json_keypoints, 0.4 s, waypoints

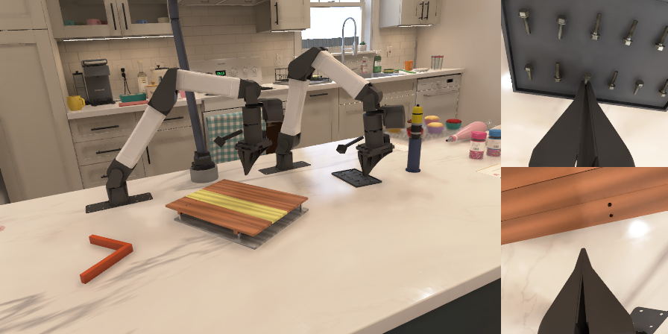R 220 74 73, -1 0 -100, -90 -44 1, 0. L 315 462 17, 2 13 -99, -99 14 0, 2. Camera 1169 -317 412, -88 38 -30, 41 91 -7
{"right": {"points": [221.4, 73.6, 193.4, 229.1, 78.3, 73.3, 211.1, 69.5, 73.5]}, "left": {"points": [313.1, 446.1, 135.6, 304.2, 463.6, 16.7, 325.9, 460.5, 16.6]}}

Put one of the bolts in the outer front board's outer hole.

{"right": {"points": [227.6, 57.1, 198.3, 248.2, 85.4, 82.2, 214.7, 75.6, 79.2]}, "left": {"points": [315.4, 435.5, 155.1, 310.2, 447.2, 35.4, 329.9, 444.1, 35.9]}}
